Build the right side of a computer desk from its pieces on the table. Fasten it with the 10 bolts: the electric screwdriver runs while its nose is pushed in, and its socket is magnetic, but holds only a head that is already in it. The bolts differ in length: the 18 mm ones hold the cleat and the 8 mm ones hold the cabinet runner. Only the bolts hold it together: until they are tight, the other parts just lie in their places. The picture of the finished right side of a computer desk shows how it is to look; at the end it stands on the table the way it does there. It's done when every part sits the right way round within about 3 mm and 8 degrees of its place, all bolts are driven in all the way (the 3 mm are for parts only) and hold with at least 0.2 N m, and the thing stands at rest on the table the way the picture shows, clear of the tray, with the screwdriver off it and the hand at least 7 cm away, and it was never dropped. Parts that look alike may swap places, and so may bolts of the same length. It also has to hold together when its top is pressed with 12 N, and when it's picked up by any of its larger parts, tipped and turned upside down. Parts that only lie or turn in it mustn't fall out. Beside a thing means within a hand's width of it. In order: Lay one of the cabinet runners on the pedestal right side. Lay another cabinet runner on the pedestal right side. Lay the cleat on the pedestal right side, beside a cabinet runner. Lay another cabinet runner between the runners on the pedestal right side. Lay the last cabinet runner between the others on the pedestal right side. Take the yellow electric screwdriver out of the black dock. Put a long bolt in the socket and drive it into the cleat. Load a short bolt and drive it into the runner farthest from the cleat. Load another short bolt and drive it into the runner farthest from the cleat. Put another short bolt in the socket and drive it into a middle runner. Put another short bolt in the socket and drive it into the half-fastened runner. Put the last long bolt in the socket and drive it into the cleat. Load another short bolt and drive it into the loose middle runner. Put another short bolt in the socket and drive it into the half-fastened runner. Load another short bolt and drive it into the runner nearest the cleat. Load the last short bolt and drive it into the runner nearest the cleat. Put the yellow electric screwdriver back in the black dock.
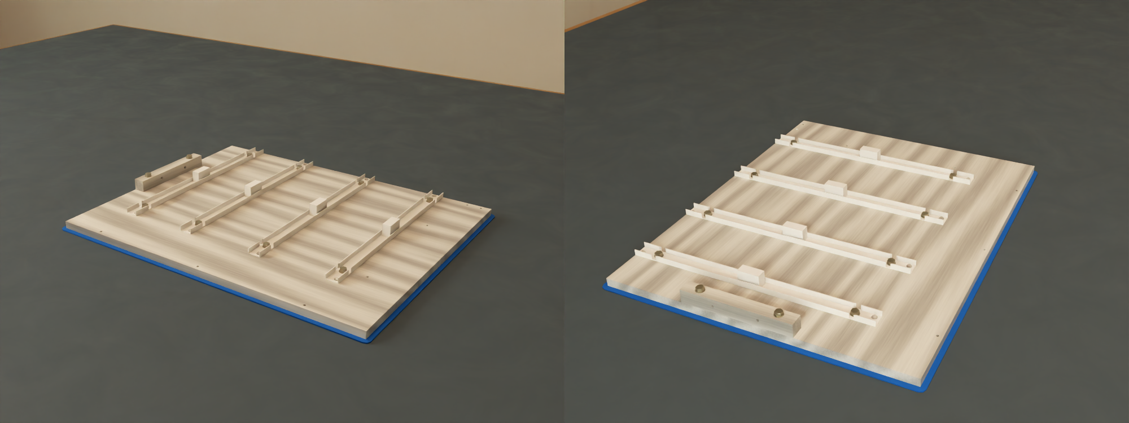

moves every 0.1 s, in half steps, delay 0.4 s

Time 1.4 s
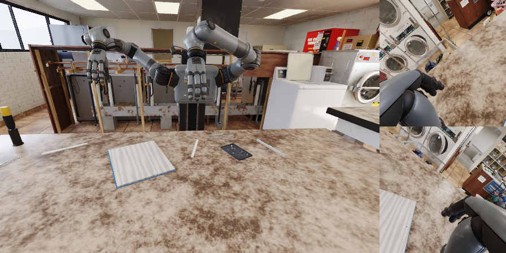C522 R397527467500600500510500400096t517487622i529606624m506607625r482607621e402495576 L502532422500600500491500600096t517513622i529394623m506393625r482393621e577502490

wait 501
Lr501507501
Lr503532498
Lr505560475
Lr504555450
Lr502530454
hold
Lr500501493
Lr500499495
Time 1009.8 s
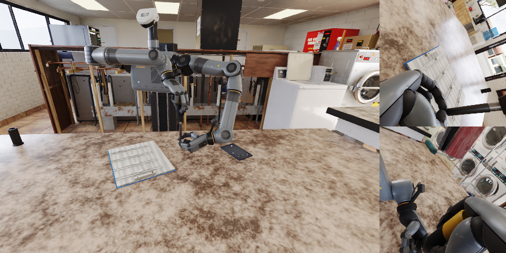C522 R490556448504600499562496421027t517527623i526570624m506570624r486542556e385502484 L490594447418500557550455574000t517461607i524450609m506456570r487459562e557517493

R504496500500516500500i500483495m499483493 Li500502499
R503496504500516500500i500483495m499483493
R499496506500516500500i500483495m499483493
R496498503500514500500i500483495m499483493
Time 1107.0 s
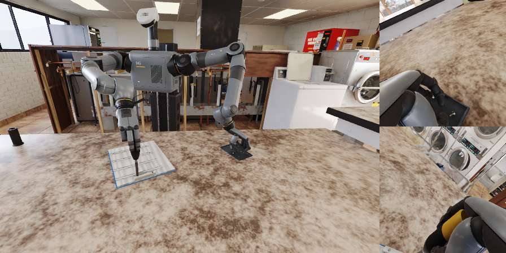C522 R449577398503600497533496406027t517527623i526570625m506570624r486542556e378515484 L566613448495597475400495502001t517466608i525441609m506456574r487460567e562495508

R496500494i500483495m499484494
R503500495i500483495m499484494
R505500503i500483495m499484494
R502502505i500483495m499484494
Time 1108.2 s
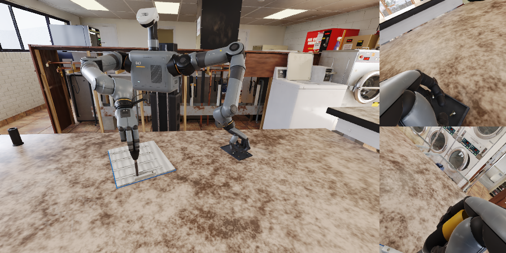C522 R449577398504600496533495406027t517527623i526570625m506570624r486542556e378515484 L566613448495597475400495502001t517466608i525441609m506456574r487460567e562495508

Ri500483495m499484494
Ri500483495m499484494
Ri500483495m499484494
Ri500483495m499484494
Ri500483495m499484494
Ri500483495m499484494
Ri500483495m499484494
Ri500483495m499484494
Ri500483495m499484494
Ri500483495m499484494
Ri500483495m499484494
Ri500483495m499484494
Ri500483495m499484494
Ri500483495m499484494
Ri500483495m499484494
Ri500483495m499484494
Ri500483495m499484494
Ri500483495m499484494
Ri500483495m499484494
Ri500483495m499484494
Ri500483495m499484494
Ri500483495m499484494
Ri500483495m499484494
Ri500483495m499484494
Ri500483495m499484494
Ri500483495m499484494
Ri500483495m499484494
Ri500483495m499484494
Ri500483495m499484494
Ri500483495m499484494
Ri500483495m499484494
R500498500i500483495m499484494
Ri500483495m499484494
Ri500483495m499484494
R500496500i500483495m499484494
R499498502i500483495m499484494
Ri500483495m499484494
R499502502i500483495m499484494
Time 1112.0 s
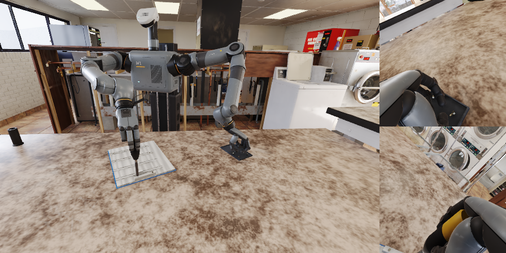C522 R449577398503600497533496406027t517527623i526570625m506570624r486542556e378515484 L566613448495597475400495502001t517466608i525441609m506456574r487460567e562495508

R500504500i500483495m499484494
R500506500i500483495m499484494
R500498500i500483495m499484494
Ri500483495m499484494
Ri500483495m499484494
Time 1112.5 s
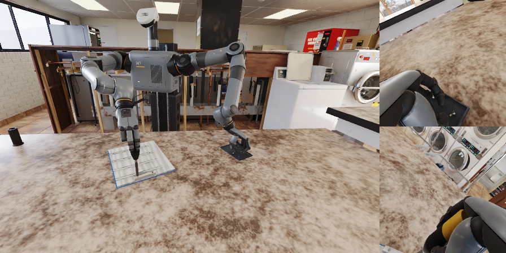C522 R449577398503600496533495406027t517527623i526570625m506570624r486542556e378515484 L566613448495597475400495502001t517466608i525441609m506456574r487460567e562495508

Ri500483495m499484494
Ri500483495m499484494
Ri500483495m499484494
Ri500483495m499484494
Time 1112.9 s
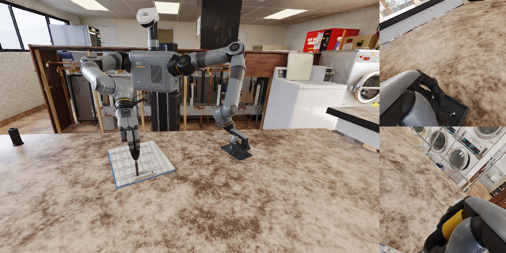C522 R449577398503600497533496406027t517527623i526570625m506570624r486542556e378515484 L566613448495597475400495502001t517466608i525441609m506456574r487460567e562495508

Ri500483495m499484494
Ri500483495m499484494
Ri500483495m499484494
Ri500483495m499484494
Ri500483495m499484494
Ri500483495m499484494
Ri500483495m499484494
Ri500483495m499484494
Ri500483495m499484494
Ri500483495m499484494
Ri500483495m499484494
Ri500483495m499484494
Ri500483495m499484494
Ri500483495m499484494
Ri500483495m499484494
Ri500483495m499484494
Ri500483495m499484494
Ri500483495m499484494
Ri500483495m499484494
Ri500483495m499484494
Ri500483495m499484494
Ri500483495m499484494
Ri500483495m499484494
Ri500483495m499484494
Ri500483495m499484494
Ri500483495m499484494
Ri500483495m499484494
Rt505533487i500483495m499484494
Ri500483495m499484494
Ri500483495m499484494
Ri500483495m499484494
R500504500i500483495m499484494
R500508500i500483495m499484494
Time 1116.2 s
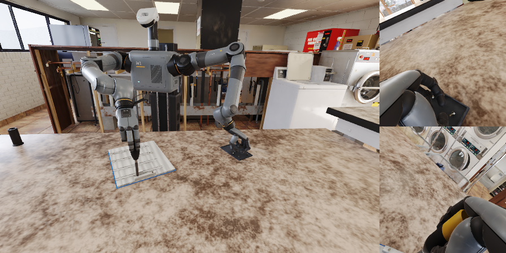C522 R449577398503600497533496406027t517527623i526570625m506570624r486542556e378515484 L566613448495597475400495502001t517466608i525441609m506456574r487460567e562495508

R499512502t504533487i500483495m499484494
R499512502i500483495m499484494
Ri500483495m499484494
R498510499502500501500i500483495m499484494
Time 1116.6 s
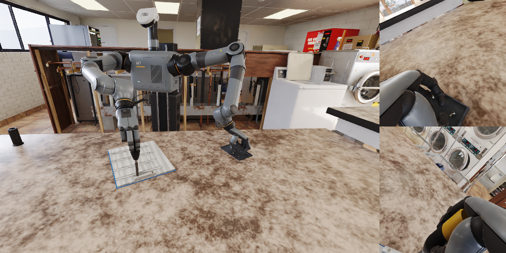C522 R449577398504600496533495406027t518527623i526570625m506570624r486542556e378515484 L566613448495597475400495502001t517466608i525441609m506456574r487460567e562495508

Ri500483495m499484494
R499510502i500483495m499484494
R499510502i500483495m499484494
Ri500483495m499484494
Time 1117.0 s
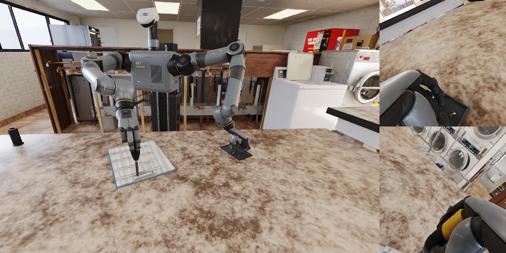C522 R449578398504600496533495406027t517527623i526570625m506570624r486542556e378515484 L566613448495597475400495502001t517466608i525441609m506456574r487460567e562495508

Ri500483495m499484494
R499510502i500483495m499484494
Ri500483495m499484494
Ri500483495m499484494
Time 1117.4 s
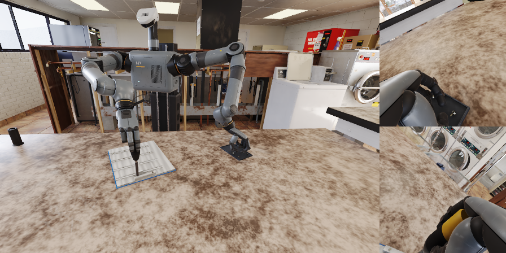C522 R449578398504600497533496406027t517527623i526570624m506570624r486542556e378516484 L566613448495597475400495502001t517466608i525441609m506456574r487460567e562495508

R498510499i500483495m499484494
R498512499i500483495m499484494
Ri500483495m499484494
R499510502i500483495m499484494
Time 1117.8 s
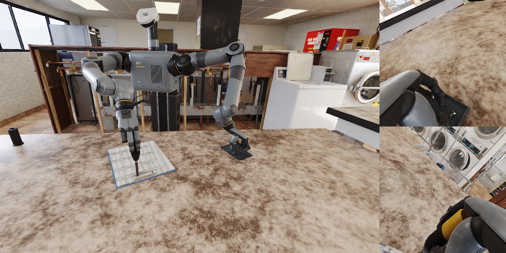C522 R449578398504600497533496406027t517527623i526570624m506570624r486542556e378516484 L566613448495597475400495502001t517466608i525441609m506456574r487460567e562495508

Ri500483495m499484494
Rt503533487i500483495m499484494
Ri500483495m499484494
R499510502i500483495m499484494
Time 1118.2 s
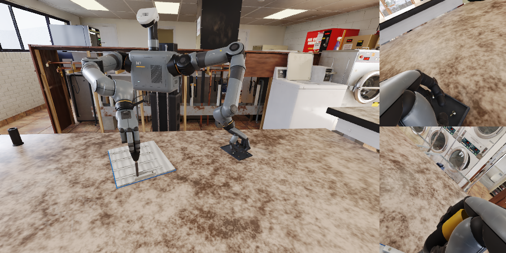C522 R449578398504600497533496406027t517527623i526570624m506570624r486542556e378516484 L566613448495597475400495502001t517466608i525441609m506456574r487460567e562495508

Rt505533487i500483495m499484494
Ri500483495m499484494
R500510500i500483495m499484494
Ri500483495m499484494
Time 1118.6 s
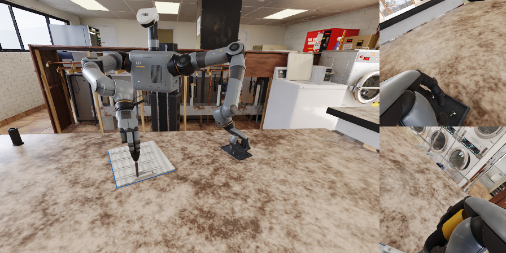C522 R449578398504600497533496406027t516527623i526570624m506570624r486542556e378516484 L566613448495597475400495502001t517466608i525441609m506456574r487460567e562495508

R499510502i500483495m499484494
Ri500483495m499484494
Ri500483495m499484494
Ri500483495m499484494
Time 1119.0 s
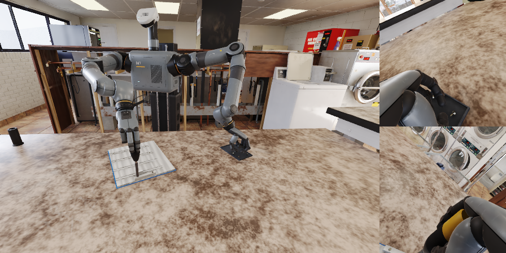C522 R449578398504600497533496406027t517527623i526570624m506570624r486542556e378516484 L566613448495597475400495502001t517466608i525441609m506456574r487460567e562495508

Ri500483495m499484494
R500510500i500483495m499484494
Ri500483495m499484494
R499510502i500483495m499484494
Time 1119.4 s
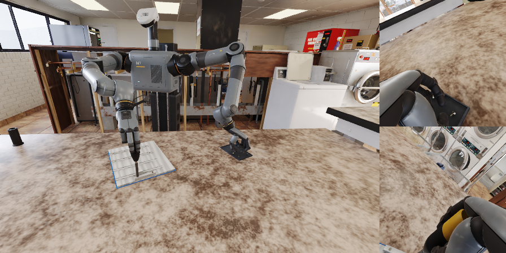C522 R449579398504600497533496406027t517527623i526570624m506570624r486542556e378516484 L566613448495597475400495502001t517466608i525441609m506456574r487460567e562495508

Ri500483495m499484494
R499512502i500483495m499484494
Ri500483496m499484494
Ri500483496m499484494
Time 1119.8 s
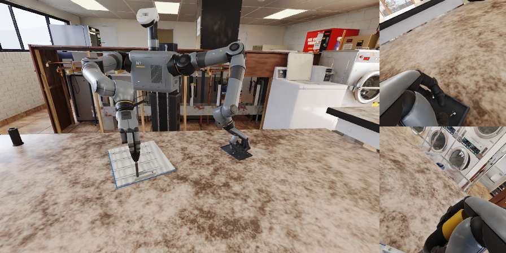C522 R449579398504600497533496406027t517527623i526570624m506570624r486542556e379516484 L566613448495597475400495502001t517466608i525441609m506456574r487460567e562495508

Ri500483495m499484494
Ri500483495m499484494
Ri500483495m499484494
Ri500483495m499484494
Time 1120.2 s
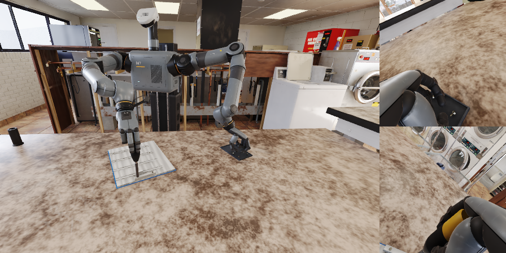C522 R449579398504600496533495406027t517527623i526570625m506570624r486542556e378516484 L566613448495597475400495502001t517466608i525441609m506456574r487460567e562495508

Ri500483495m499484494
R499512502i500483495m499484494
Ri500483495m499484494
Ri500483495m499484494
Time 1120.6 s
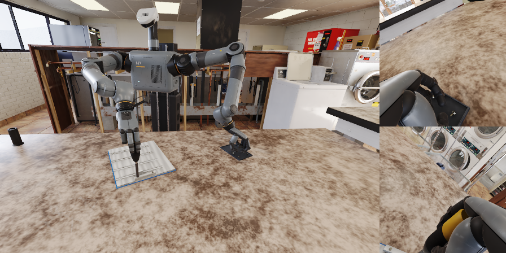C522 R449579398504600496533495406027t517527623i526570625m506570624r486542556e378516484 L566613448495597475400495502001t517466608i525441609m506456574r487460567e562495508

Ri500483495m499484494
Ri500483495m499484494
Rt511533487i500484495m499482493
Rt515533487i500485496m499481493
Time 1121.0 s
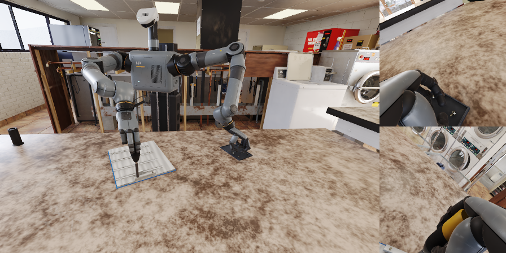C522 R449579398504600496533495406027t517527623i526570625m506570624r486542556e378516484 L566613448495597475400495502001t517466608i525441609m506456574r487460567e562495508

R498512499t510533487i500484496m499482494
Ri500483495m499484494
Rt503533487i500482495m499485494
R499510502i500482495m499485494
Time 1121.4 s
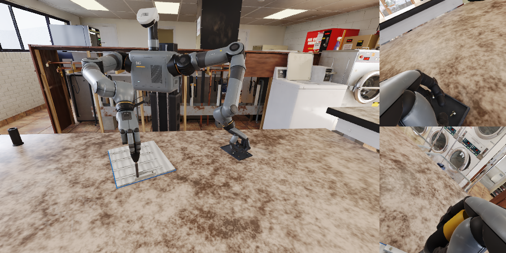C522 R449579398504600497533495406027t517527623i526570624m506570623r486542556e378516484 L566613448495597475400495502001t517466608i525441609m506456574r487460567e562495508

Ri500482495m499485494
Ri500482495m499485494
Rt503533487i500482495m499485494
Ri500482495m499485494
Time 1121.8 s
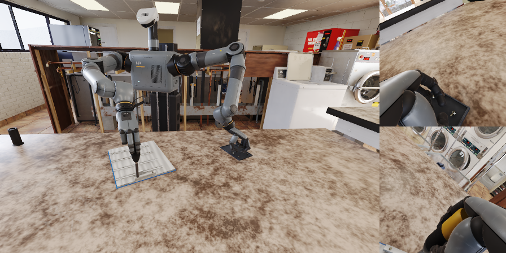C522 R449580398504600497533496406027t519527623i526571624m506569623r486542556e378516484 L566613448495597475400495502001t517466608i525441609m506456574r487460567e562495508

Rt502533487i500482495m499485494
Ri500483495m499485494e505482498
Ri500483495m499485494
Ri500483495m499484494
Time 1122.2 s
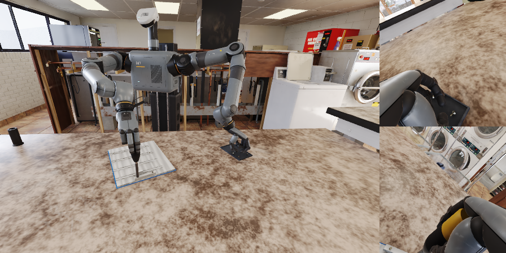C522 R449579398504600497533496406027t519527623i526571624m506569623r486542556e378516484 L566613448495597475400495502001t517466608i525441609m506456574r487460567e562495508

Ri500483495m499484494
Ri500483495m499484494
Ri500483495m499484494
Ri500483495m499484494
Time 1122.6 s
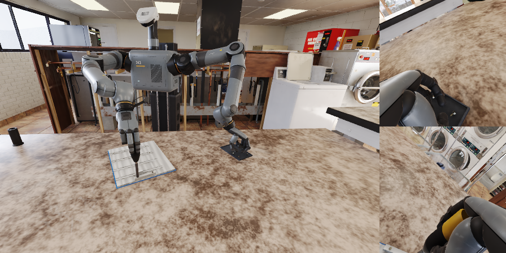C522 R449580398504600497533496406027t518527623i526571624m506569624r486542556e379514484 L566613448495597475400495502001t517466608i525441609m506456574r487460567e562495508

Ri500483495m499484494
Ri500483495m499484494
Ri500483495m499484494
Ri500483495m499484494
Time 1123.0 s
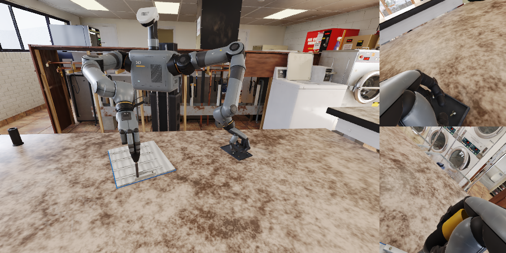C522 R449580398504600497533496406027t518527623i526571624m506569624r486542556e379514484 L566613448495597475400495502001t517466608i525441609m506456574r487460567e562495508

Ri500483495m499484494
Ri500483495m499484494
Ri500483495m499484494
Ri500483495m499484494
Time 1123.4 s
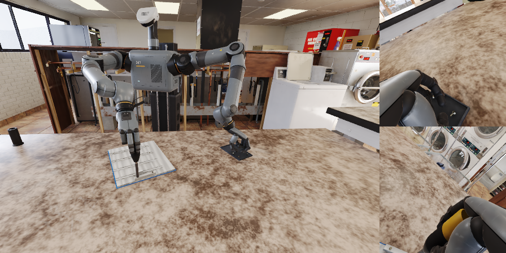C522 R449580398504600497533496406027t518527623i526571624m506569624r486542556e379514484 L566613448495597475400495502001t517466608i525441609m506456574r487460567e562495508

Ri500483495m499484494
R500508500i500483495m499484494
R500504500i500483495m499484494
R500498500i500483495m499484494
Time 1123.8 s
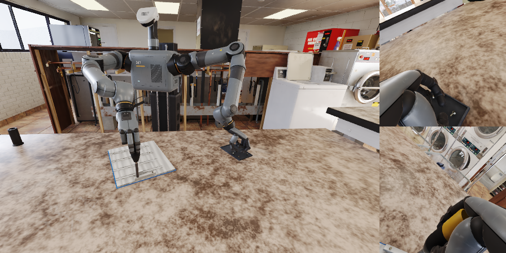C522 R449580398504600497533496406027t518527623i526571624m506569624r486542556e379514484 L566613448495597475400495502001t517466608i525441609m506456574r487460567e562495508

R501494503i500483495m499484494
R501492503i500483495m499484494
Ri500483496m499484494
Ri500483496m499484494
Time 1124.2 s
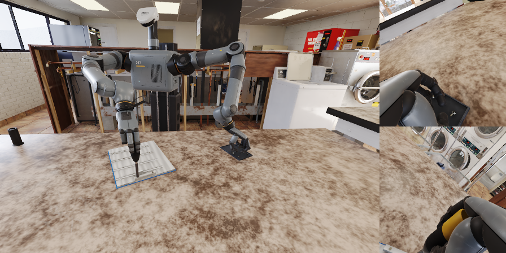C522 R449579398503600497533496406027t517527623i526571624m506570624r486542556e379513484 L566613448495597475400495502001t517466608i525441609m506456574r487460567e562495508

Ri500483495m499484494
Ri500483495m499484494
Rt503533487i500483495m499484494
Ri500483495m499484494
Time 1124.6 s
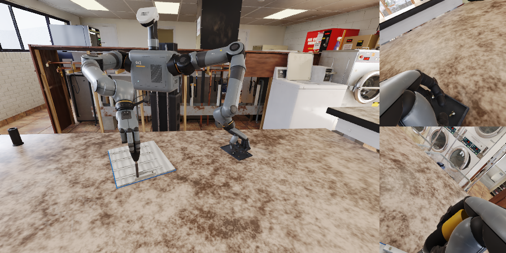C522 R449578398503600497533496406027t517527623i526571625m506570624r486542556e379513484 L566613448495597475400495502001t517466608i525441609m506456574r487460567e562495508

Ri500483495m499484494
Ri500483495m499483493
Ri500483495m499483493
Ri500483495m499483493
